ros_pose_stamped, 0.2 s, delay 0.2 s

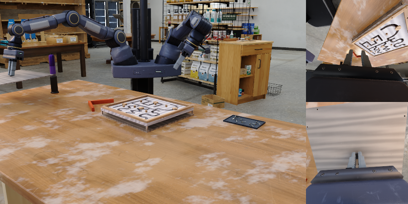R 432 -770 154, 19 -18 -96, -69 -72 -1, 7. L 655 51 200, -14 -53 -84, 97 -25 0, 26. Base. Camera 2066 -328 431, -95 18 -27, 18 98 0
right_pose: {position: {x: 0.4317, y: -0.7704, z: 0.1535}, orientation: {x: 0.919, y: -0.371, z: 0.124, w: 0.047}}
right_gripper: {position: 0.0074}
left_pose: {position: {x: 0.6550, y: 0.0514, z: 0.2005}, orientation: {x: 0.759, y: 0.586, z: -0.223, w: 0.174}}
left_gripper: {position: 0.0256}
base: {forward: 0.0000, left: 0.0000, turn_left: 0.000}

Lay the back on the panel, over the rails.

right_pose: {position: {x: 0.4320, y: -0.7683, z: 0.2431}, orientation: {x: 0.937, y: -0.324, z: 0.124, w: 0.043}}
right_gripper: {position: 0.0000}
left_pose: {position: {x: 0.6551, y: 0.0513, z: 0.2003}, orientation: {x: 0.759, y: 0.586, z: -0.224, w: 0.174}}
base: {forward: -0.0002, left: -0.0001, turn_left: 0.000}
